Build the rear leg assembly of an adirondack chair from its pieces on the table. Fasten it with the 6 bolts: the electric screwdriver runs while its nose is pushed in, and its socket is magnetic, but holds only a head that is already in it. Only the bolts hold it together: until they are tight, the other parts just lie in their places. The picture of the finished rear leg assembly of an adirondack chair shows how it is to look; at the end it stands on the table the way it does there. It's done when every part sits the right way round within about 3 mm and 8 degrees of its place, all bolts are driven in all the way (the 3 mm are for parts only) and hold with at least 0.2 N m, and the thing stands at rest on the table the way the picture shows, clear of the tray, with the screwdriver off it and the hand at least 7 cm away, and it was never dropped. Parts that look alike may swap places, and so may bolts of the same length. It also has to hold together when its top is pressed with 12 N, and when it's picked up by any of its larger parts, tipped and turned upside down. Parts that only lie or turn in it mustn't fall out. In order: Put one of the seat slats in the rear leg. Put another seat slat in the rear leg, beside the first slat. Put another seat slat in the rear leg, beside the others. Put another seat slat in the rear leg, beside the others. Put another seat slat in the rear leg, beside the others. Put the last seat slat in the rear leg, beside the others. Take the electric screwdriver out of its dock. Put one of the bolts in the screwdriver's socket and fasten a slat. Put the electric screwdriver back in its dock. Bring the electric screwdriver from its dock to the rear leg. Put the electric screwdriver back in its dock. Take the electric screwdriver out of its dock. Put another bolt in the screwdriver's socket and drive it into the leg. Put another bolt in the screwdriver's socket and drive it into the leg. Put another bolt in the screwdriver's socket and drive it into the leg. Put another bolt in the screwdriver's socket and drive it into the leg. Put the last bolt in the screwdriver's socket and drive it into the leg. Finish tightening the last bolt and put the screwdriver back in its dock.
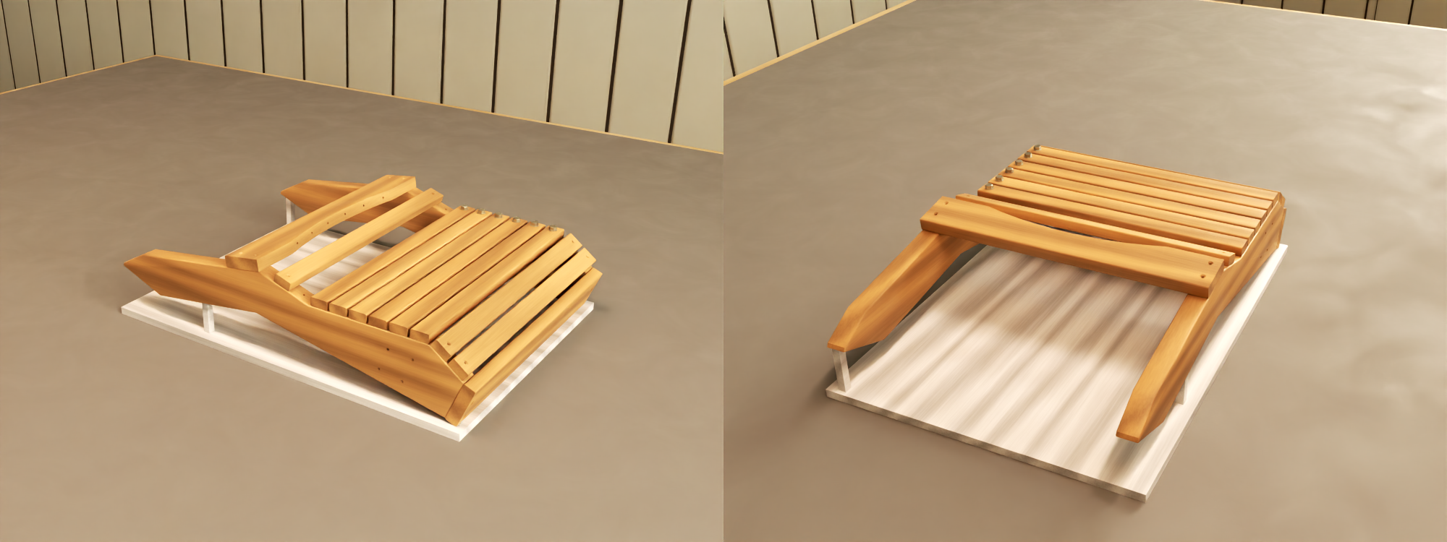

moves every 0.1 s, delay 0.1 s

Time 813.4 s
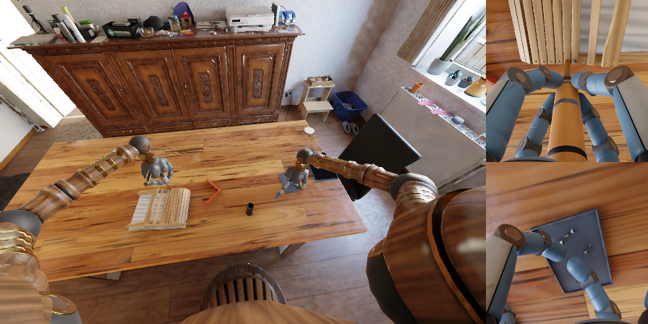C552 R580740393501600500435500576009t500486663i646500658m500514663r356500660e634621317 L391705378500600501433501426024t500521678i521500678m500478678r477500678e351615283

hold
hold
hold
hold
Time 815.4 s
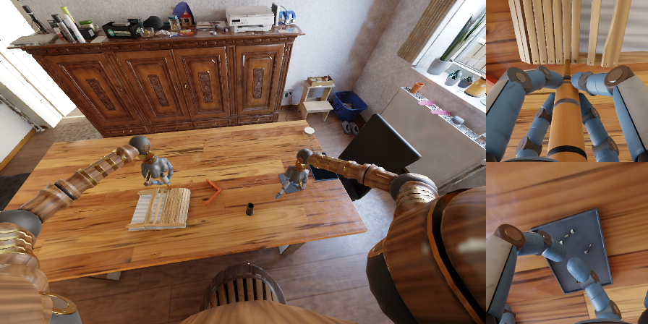C552 R580740393501600500435500576009t500486663i646500658m500514663r356500660e634621317 L391705378500600501433501426024t500521678i521500678m500478678r477500678e351615283

hold
hold
R500503497 L498499499500500498500
R499507494e496502502 L495498498501500496500
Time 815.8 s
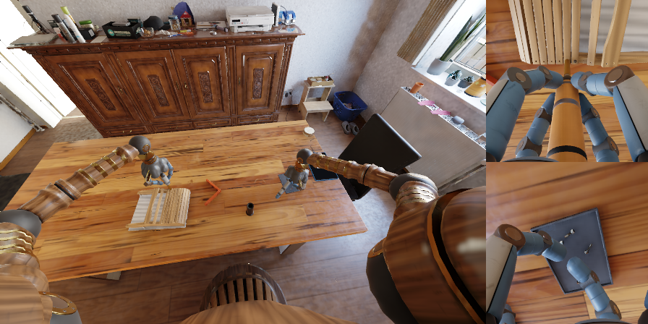C552 R580740393501600500435500576009t500486663i646500658m500514663r356500660e634621317 L391705378501600501433501426024t500521678i521500678m500478678r477500678e351615283

R499511492 L490497497502500491500
R499513491 L485497497502500487500
R499513493 L482498496502500484500
R500509496 L482499496503500483500
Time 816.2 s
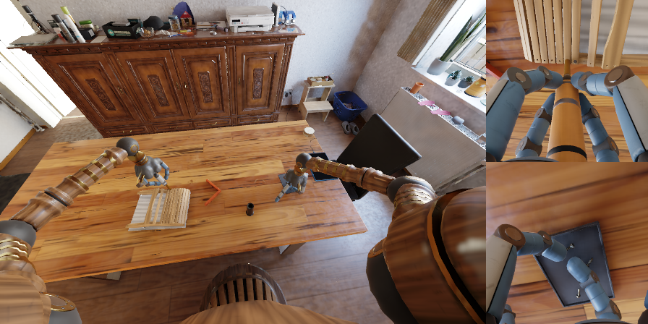C552 R580746390501600500435500576009t500486663i646500658m500514663r356500660e633623316 L387705377516599503434513426024t500521678i521500678m500478678r477500678e350618276

R500506498 L482500496503500483500e500510486
R501504498 L483501497503500484500
L486498497502500486500
Rt500501501m500498500r498500498 L490495497501500489500
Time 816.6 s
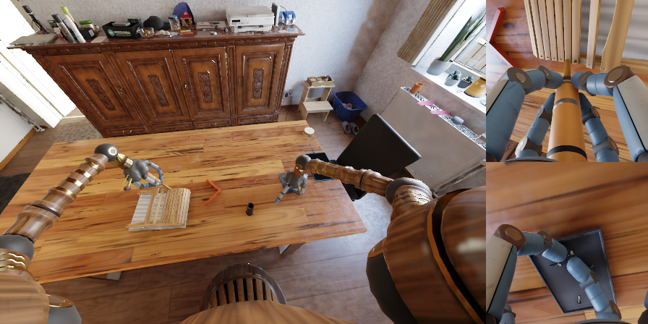C552 R580748390501600500435500576008t500486662i646500658m500514662r356500660e633625316 L380706377540591507440532427024t500521678i521500678m500478678r477500678e350623269

Rt500504501m500496500 L496490497
Rm500496501 L503484495500499499500
Rt500504501m500496501r497500497 L516478491499497501500e494495492
Rm500499501 L529474486499495502500
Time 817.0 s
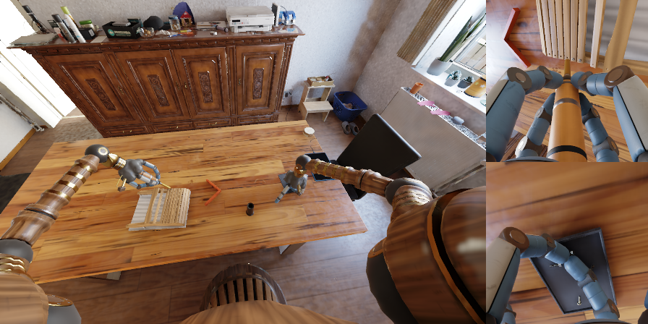C552 R580748389501600500435500576000t500491662i646500658m500509662r357500661e633625316 L380701375546588508443536426024t500521678i521500678m500478678r477500678e350624266

Rt500502499i498500501m500497498r497500498 L539472482498494503500
Rt500502498i495500504m500495497r501500500 L544471479497494503500e495496490
R500500499i492500506r503500502 L547472478497494503500
R500498500t500503498i493500506m500495497r508500506 L547472478497493503500r530498481
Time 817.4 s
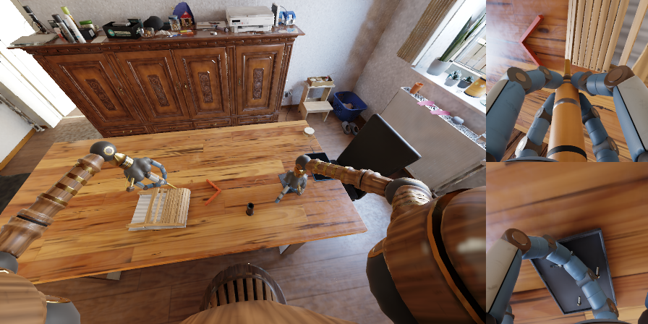C552 R580749390501600500435500576000t500492662i643500660m500508662r358500661e633625316 L397689367541591509449531420024t500521678i521500678m500478678r477500678e346623259

R501495501i492500506m500495496r508500506 L548472479497493502500e498496503
R501491502t500504497i492500506m500494495r508500506 L547472480498494502500
R500486503t500504497i492500505m500493495r508500505 L545472480498494503500
R500483505i492500505r508500505 L544472480497493503500r530499481
